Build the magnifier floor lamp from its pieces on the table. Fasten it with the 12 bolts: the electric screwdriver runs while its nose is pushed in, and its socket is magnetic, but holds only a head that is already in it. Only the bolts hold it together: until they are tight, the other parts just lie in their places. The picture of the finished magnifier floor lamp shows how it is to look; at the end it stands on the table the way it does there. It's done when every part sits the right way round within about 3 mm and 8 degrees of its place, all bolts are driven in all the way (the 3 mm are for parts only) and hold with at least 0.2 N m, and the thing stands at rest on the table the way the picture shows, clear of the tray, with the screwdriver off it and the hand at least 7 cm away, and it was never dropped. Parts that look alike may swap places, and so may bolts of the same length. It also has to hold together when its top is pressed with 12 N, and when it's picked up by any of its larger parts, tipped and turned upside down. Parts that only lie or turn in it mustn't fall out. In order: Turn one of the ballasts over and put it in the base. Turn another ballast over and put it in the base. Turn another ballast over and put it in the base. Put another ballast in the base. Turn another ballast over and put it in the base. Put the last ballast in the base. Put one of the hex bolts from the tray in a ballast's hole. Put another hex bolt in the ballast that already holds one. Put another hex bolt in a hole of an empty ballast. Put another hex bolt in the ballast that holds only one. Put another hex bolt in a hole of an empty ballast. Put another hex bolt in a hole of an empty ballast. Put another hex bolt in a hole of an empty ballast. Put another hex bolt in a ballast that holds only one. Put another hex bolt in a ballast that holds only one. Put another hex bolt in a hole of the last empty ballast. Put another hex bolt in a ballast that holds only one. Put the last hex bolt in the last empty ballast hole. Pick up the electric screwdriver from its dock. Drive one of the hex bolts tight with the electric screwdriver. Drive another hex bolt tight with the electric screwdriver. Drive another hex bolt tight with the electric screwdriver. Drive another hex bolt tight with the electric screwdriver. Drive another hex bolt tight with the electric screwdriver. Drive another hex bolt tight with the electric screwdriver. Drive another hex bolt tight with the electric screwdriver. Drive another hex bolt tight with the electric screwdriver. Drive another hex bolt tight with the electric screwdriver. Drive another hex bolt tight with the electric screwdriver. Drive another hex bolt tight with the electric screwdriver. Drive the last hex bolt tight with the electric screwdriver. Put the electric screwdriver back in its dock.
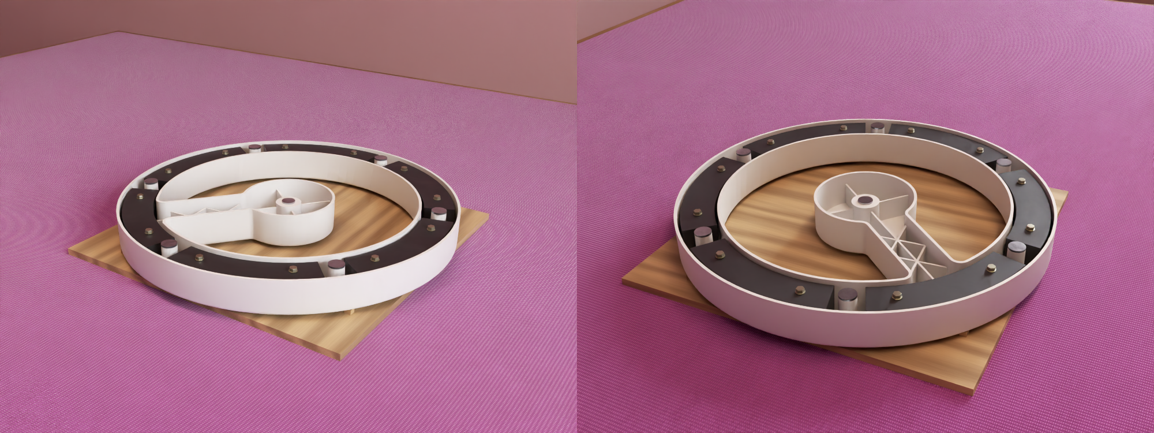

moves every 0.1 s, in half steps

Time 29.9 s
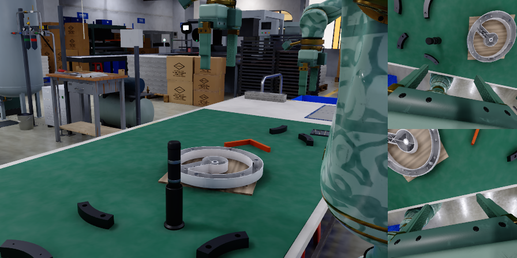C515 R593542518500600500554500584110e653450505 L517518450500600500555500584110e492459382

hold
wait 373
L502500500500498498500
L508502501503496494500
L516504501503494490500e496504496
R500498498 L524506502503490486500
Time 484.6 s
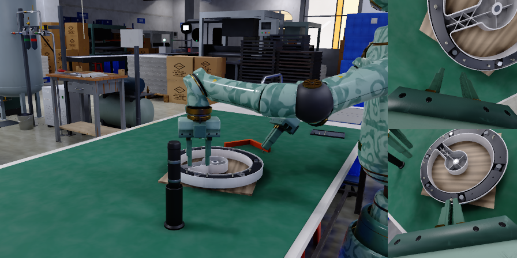C515 R560587512440578481487514598006e624572582 L507587476501600499600499505038e568535437

R480508480521484510500
R485522485515488507500
R493528491508492505500
R498522496
R502514500
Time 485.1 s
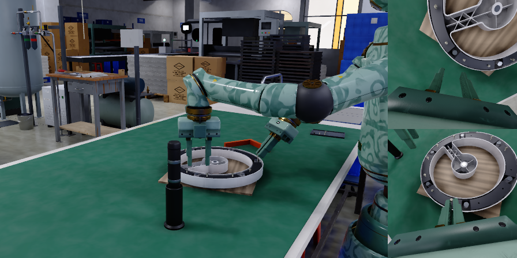C515 R557592509437576485477500597006e622570580 L507587476501600499600499505038e568535437

R502504500500500500500
R502500500
hold
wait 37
R500498500502500500500
R500500502504500500500
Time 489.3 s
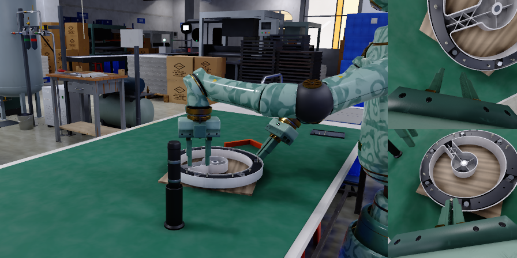C515 R557593509437576485477500597006e622570580 L507587476501600499600499505038e568535437

R502500502508500503500
R502502502514500503500
R500504500520500504500
R500504500520500504500
R502504502516500503500
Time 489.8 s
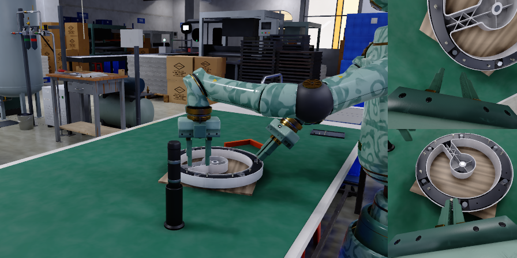C515 R557594509435576496477486596006e621569576 L507587475501600499600499505038e568535437

R502504502510500503500
R502504500
R502502500502500500500
R502502500
R502502500
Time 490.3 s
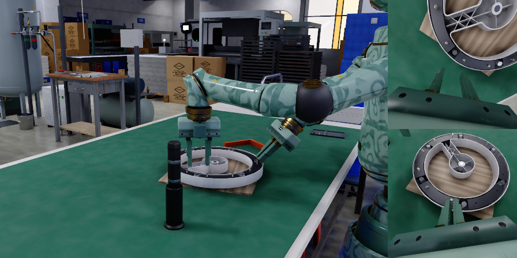C515 R557595510434575499477481595006e621569575 L507587476501600499600499505038e568535437

R500504500
R500504500
R502502500
R502502500
hold
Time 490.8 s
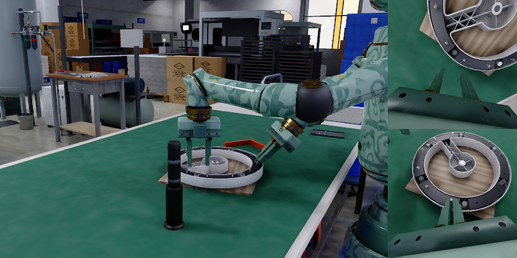C515 R557596510434575499477481595006e621570575 L507587475501600499600499505038e568535437

hold
R500500500
hold
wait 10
R502498500500500502514
R502498500500500502506
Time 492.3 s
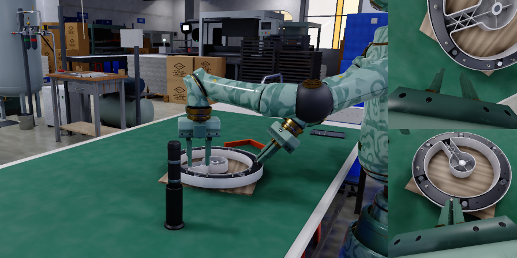C515 R557596510434575499477481595014e621570575 L507587475501600499600499505038e568535437

hold
R500494500
R500482500e492494499
R504472504494504497500
R511466511486510497500
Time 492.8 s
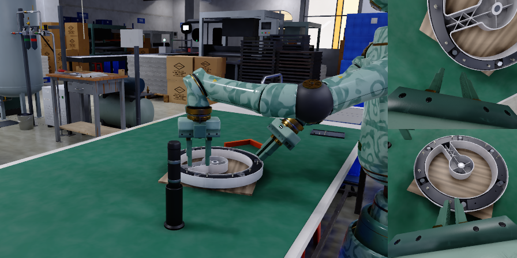C515 R557594510434575499478481596012e621569575 L507587476501600499600499505038e568535436

R516474520480514496500
R522488526474518494500
R522500528473520492500
R522502528473522492500e530522523
R522502526473522492500
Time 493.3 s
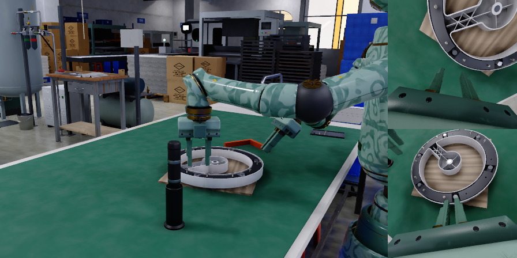C515 R562590516438578492493505600012e628575580 L507587476501600499600499505038e568535436

R522502528473522492500
R521502530473522492500
R522502528473522490500
R522502528473522490500
R522500528473522490500
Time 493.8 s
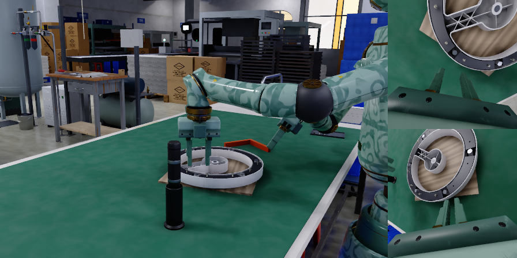C515 R568590524443580482518533593012e638582585 L507587475501600499600499505038e568535437

R524500528473522488500
R522498526475522488500e529514513
R524500528475522488500
R526502528475522486500
R525500530475522486500
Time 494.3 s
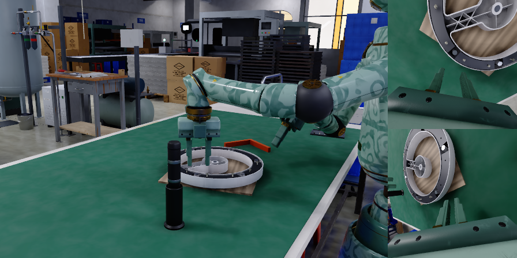C515 R574590532448581473541551575012e648586588 L507587476501600499600499505038e568535436

R525500532475522486500
R527502537475522484500
R531504539475522484500
R532502541477522484500
R534500543477522484500
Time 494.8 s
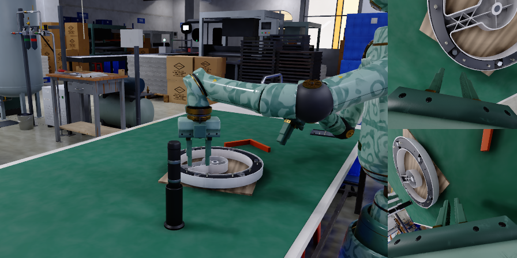C515 R581590542453581465561559553012e659589592 L507587476501600499600499505038e568535436

R536500547478520482500
R537502554478520482500
R541502558478522482500
R545500560478522482500
R548502567478520480500e562484548
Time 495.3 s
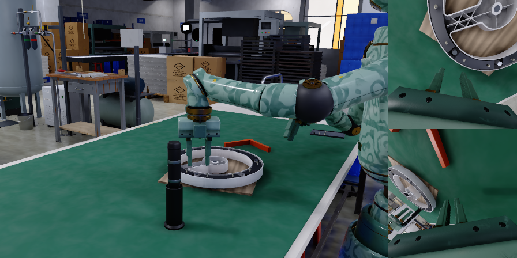C515 R593590558459579455581555522012e673587603 L507587476501600499600499505038e568535436

R554504573480520480500
R555502575480520480500e576470549
R557500579482518480500
R559502584485514483500e579460539
R561502586487514485500
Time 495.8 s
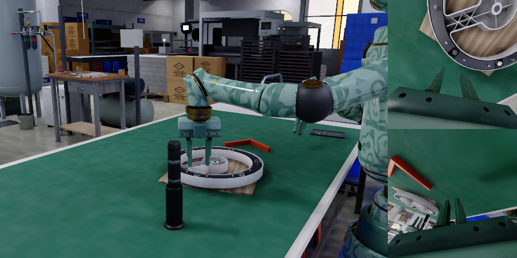C515 R608591580465577447591540498012e694578616 L507587476501600499600499505038e568535437

R561502586487512487500e574458523
R561504584489510487500
R559504582489510487500e557462511
R557502583491510487500
R557504585491510487500e541462510
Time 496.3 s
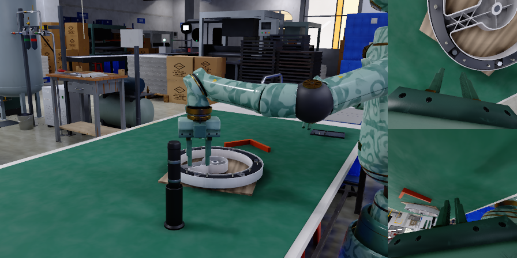C515 R623591601467575443594529484012e712567621 L507587476501600499600499505038e568535436

R561508586491510487500
R561508584491510487500e531464511
R561506584489510487500
R559506586491508487500e516464520
R559506586491508487500
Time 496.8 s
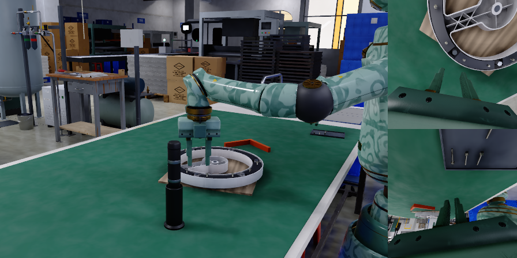C515 R639592625470573439595516473012e720556624 L507587476501600499600499505038e568535437

R559506584491510485500
R561504584491510485500e501462528
R554512569491508487500
R544528548493506489500
R526532524497504492500
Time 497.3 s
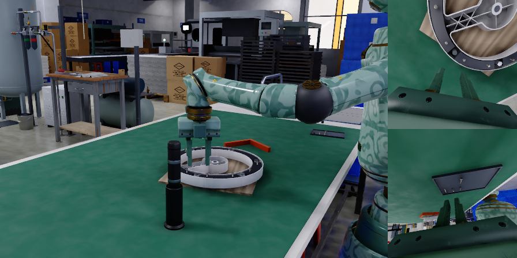C515 R655596647473571434593501463012e720548631 L507587476501600499600499505038e568535436

R508528501
R499518492
hold
R500502498
hold
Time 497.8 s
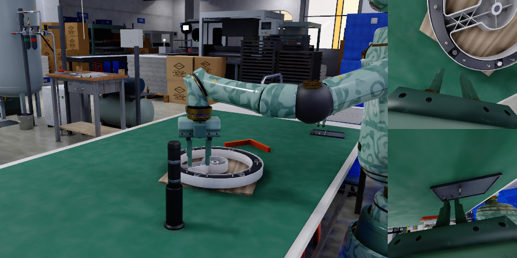C515 R656600647474571434593499463012e719549630 L508587476501600499600499505038e568535436

hold
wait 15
R499502492
R495506484e501514488
R490512473
R485516467
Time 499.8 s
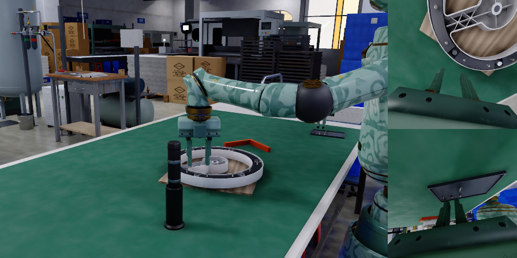C515 R654601643474571434593500463012e720552628 L508586476501600499600499505038e568535436

R488516473500498500500
R493512485
R499512494
R500510496
hold
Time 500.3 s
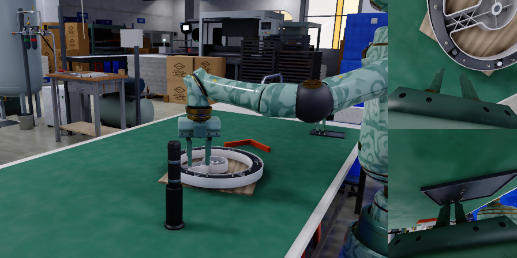C515 R653605639475571434593500464012e719554626 L508587476501600499600499505038e568535436

R500500500
R500500500500500500488
hold
hold
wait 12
R500496500
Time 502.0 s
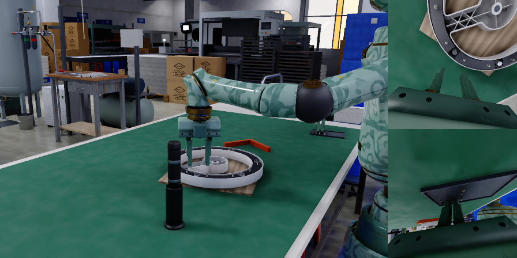C515 R653605639475571434593499464006e719555626 L508587476501600499600499505038e568535436

R502486500
R498474498502500502500
R483464486505496507500e506496497
R466460473509492511500
R447472459517488516500
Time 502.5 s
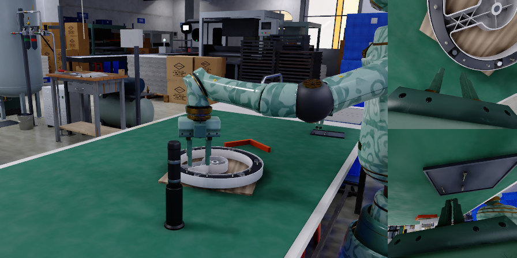C515 R650599637474572436594504466006e721553626 L508586476501600499600499505038e568535437

R434488450522486522500e484542480
R428494447522484524500
R427494445524482522500e468548481
R427492445524482522500
R425492445524484522500
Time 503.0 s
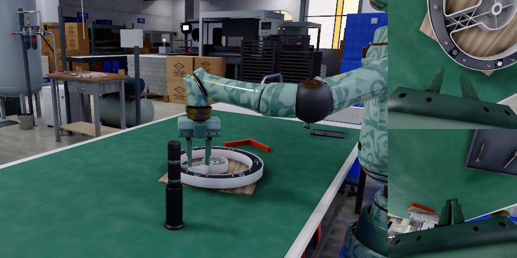C515 R629596621467579449594530486006e713565622 L507586476501600499600499505038e568535437

R423494445526482520500e451542490
R426494447526482518500
R424494447526482518500e439538490
R424492447526480518500
R427492445526480518500e429534488
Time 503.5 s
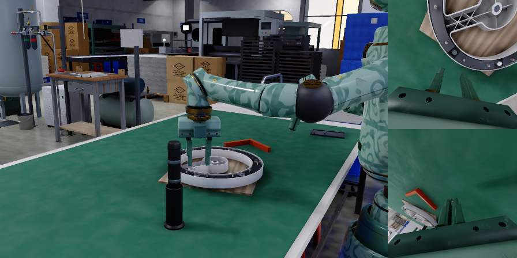C515 R608594606461584463588546513006e697574620 L508587476501600499600499505038e568535437

R429494445527482516500
R429492445527480516500e422530477
R428492447527480514500
R429494445529480515500
R427494445529480513500e417520462
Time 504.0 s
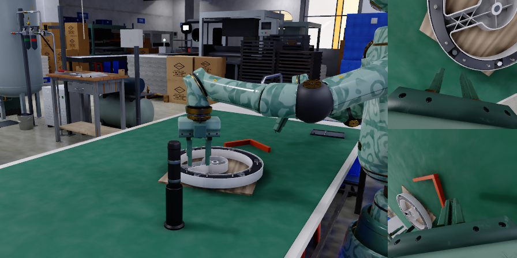C515 R588592591454586478575551542006e675582615 L508587476501600499600499505038e568535436

R427492445529480513500
R427490445531480511500
R429490445531480511500
R427492445529480511500
R426494447529480509500
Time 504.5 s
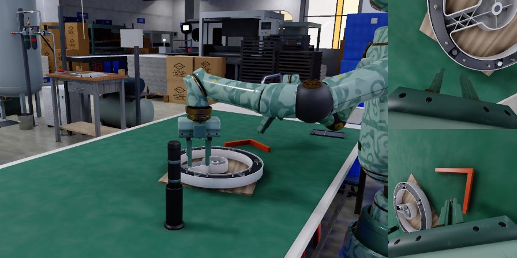C515 R568590576448585493560543568006e652583604 L507587476501600499600499505038e568535437

R426494447532480507500
R426494447532480507500
R426492447532480507500
R428494447532480507500
R429494445532480505500
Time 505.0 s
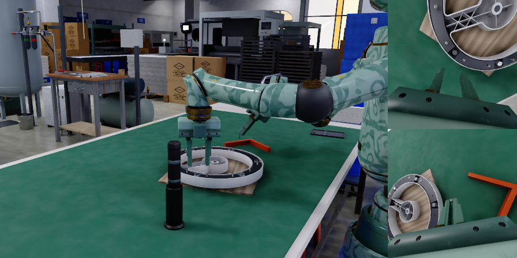C515 R547588561442581507543522588006e632576594 L507587476501600499600499505038e568535436

R431492446532480503500
R436494450530482503500
R449508459524486502500
R466524473516490501500
R483528486
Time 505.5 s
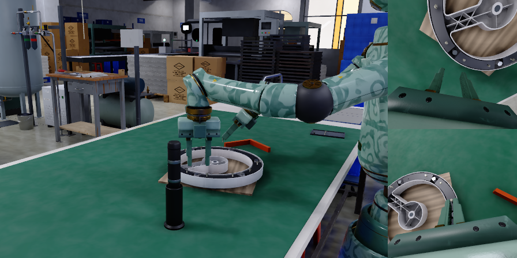C515 R531590549439577519530501596006e618566584 L507587475501600499600499505038e568535436

R494526495502498500500
R500516500
hold
hold
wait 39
R502500500
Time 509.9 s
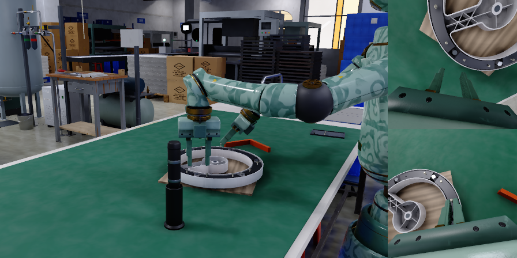C515 R530593548439577519529500596006e618566584 L507587476501600499600499505038e568535436

R504504500502500500500e499498506
R504506500
R504504500
R504504500
hold
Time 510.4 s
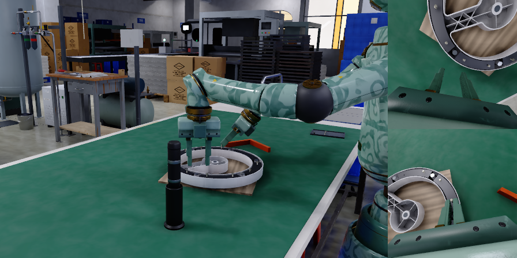C515 R531595548439577519529499596006e619566584 L507587476501600499600499505038e568535436

R502502498
R502504498
R502504500
R502504500
R502502500
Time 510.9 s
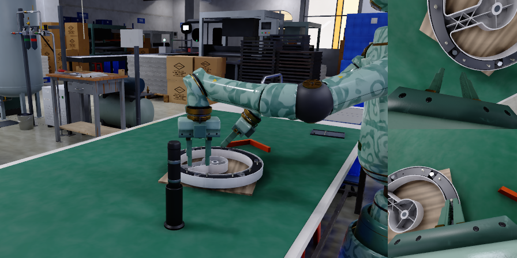C515 R531596548439577519529499596006e619567584 L507587476501600499600499505038e568535437

R502502500
hold
hold
hold
hold
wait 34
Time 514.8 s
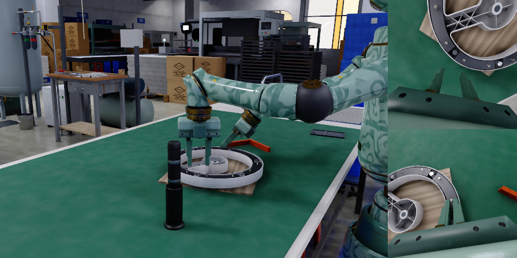C515 R531596548439577519529499596006e619567584 L507587476501600499600499505038e568535436

hold
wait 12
R502500500500500500514
R502500500500500500506
R500498500
R500490500
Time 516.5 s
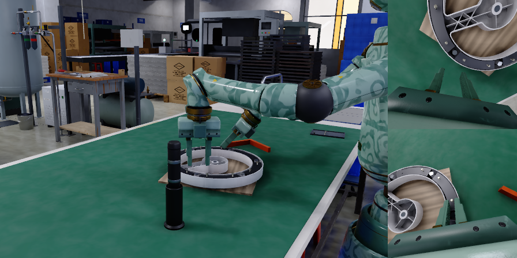C515 R531596548439577519529499596012e619567584 L507587476501600499600499505038e568535437

R502480500
R513472509496502500500
R530468523488508499500
R551478539480512498500
R570494552472516497500e558540547
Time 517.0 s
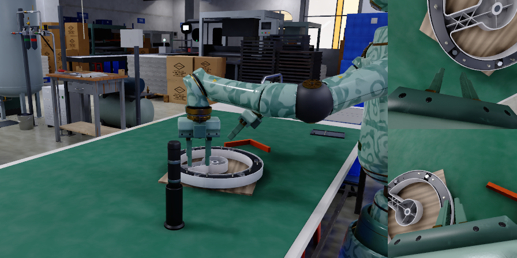C515 R540590555440579514535510593012e624571588 L507587475501600499600499505038e568535437

R579504559470518497500
R581506561468520495500
R581506561468520495500
R577506559470520495500
R579504559470520493500e577520541
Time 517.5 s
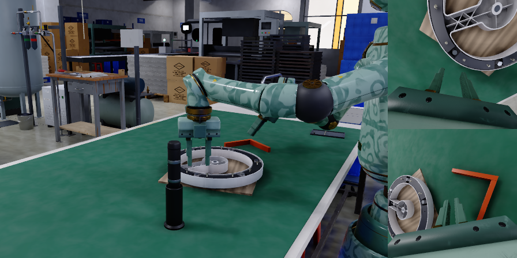C515 R559591570444583501550532581012e645581600 L507587475501600499600499505038e568535437

R581504557469520491500
R583504558469520491500
R583504558471520489500
R579504555471520489500
R577504557471520489500
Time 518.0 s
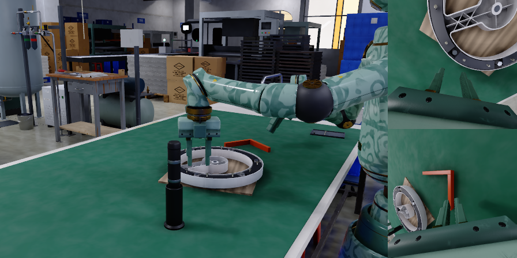C515 R583592587450585485567549555012e668582612 L507587476501600499600499505038e568535437

R579502559471520487500
R579500559471520487500
R579500557471520487500e590472528
R579504559471520485500
R579504559471520483500e583466512
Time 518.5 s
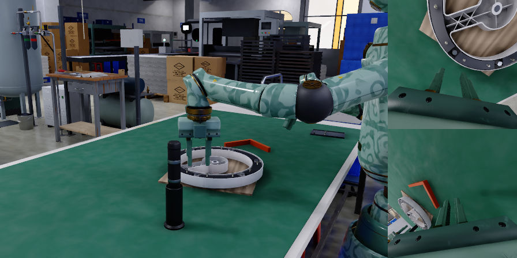C515 R605592604456585471582551527012e693575621 L507587476501600499600499505038e568535436

R581500559471520483500
R581500557471520483500
R579502557473520484500e566464500
R579504557474520482500
R581504559474520480500e552460501
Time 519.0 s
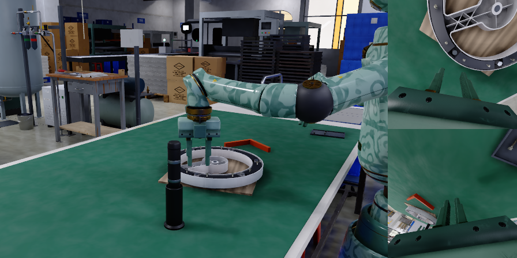C515 R627592620463582457591541498012e713565622 L507587476501600499600499505038e568535436

R583502560474520480500
R581502559474518480500
R579502559476518480500e531456513
R579500561474518478500
R579498561474516478500
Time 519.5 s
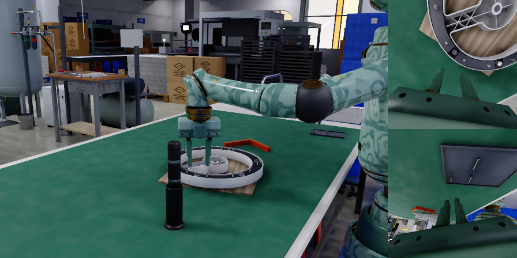C515 R649593637469576443595519474012e724553624 L507587476501600499600499505038e568535436

R579498563476516478500e510450525
R568508548480516478500
R550524527484512480500
R530532507489508487500
R509526495
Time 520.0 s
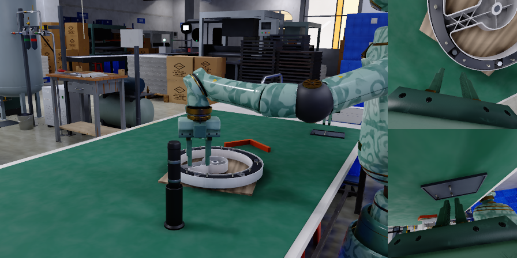C515 R662597645474571435593500463012e725545628 L508587476501600499600499505038e568535436

R499516492
R498506496500500500500
hold
hold
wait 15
R498502496
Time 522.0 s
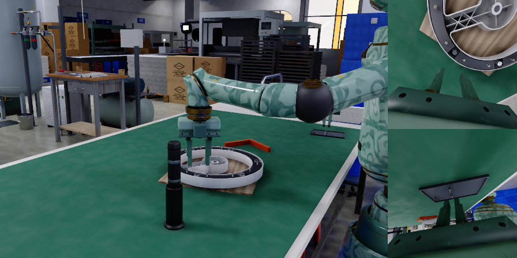C515 R661599644474571435593500462012e724546628 L508587476501600499600499505038e568535437

R495506490
R492510479500502500500
R487514469500504500500e506522480
R485516467500504500500
R488516477
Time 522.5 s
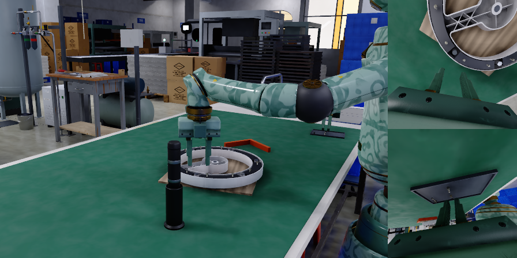C515 R658602638472571435592499460012e725550624 L508587476501600499600499505038e568535437

R495516488
R499514494
R500510500
hold
hold
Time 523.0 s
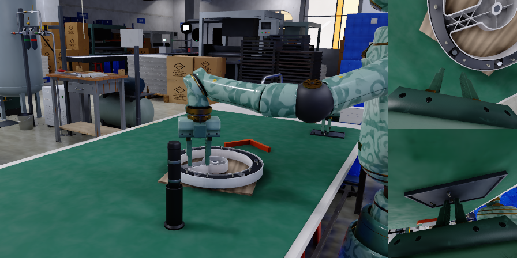C515 R658605636472571435592500460012e725552623 L508587476501600499600499505038e568535436

R502500498500500500488
hold
hold
R500500500
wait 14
R500492500
